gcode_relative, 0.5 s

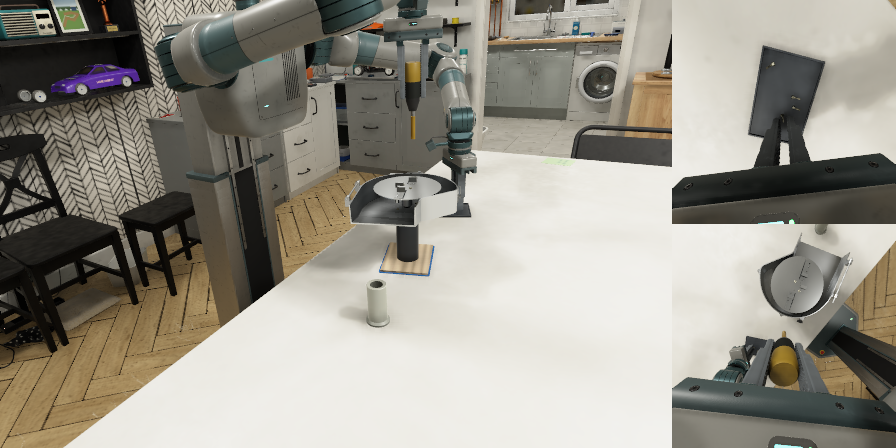R 457 95 383, 0 0 -100, -89 -46 0, 36. L 502 315 15, 0 0 -100, -71 70 0, 12. Base. Camera 925 -927 563, -52 74 -42, 83 55 -8

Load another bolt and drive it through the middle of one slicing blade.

T1 G91 G1 X-7.7 Y20.0 Z3.1 A0.0 B0.0 C0.0 S26.2
T2 G91 G1 X0.0 Y0.0 Z0.0 A0.0 B0.0 C0.0 S12.0
